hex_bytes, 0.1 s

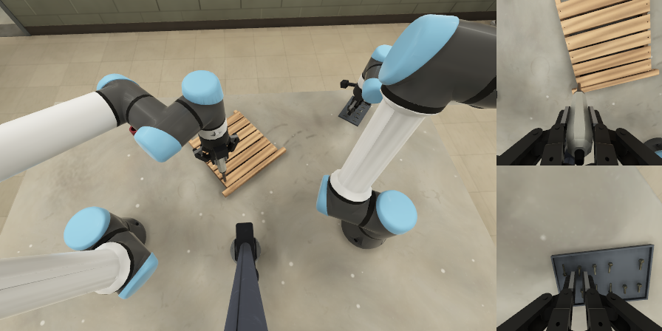R 457 811 681, 0 100 0, 68 0 73, 10. L -87 619 340, 1 100 0, 90 -1 43, 27. Camera 844, 0 89 45, 100 0 0

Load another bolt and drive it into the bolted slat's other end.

7F87F9807800800800E1F800800800800800800CDA
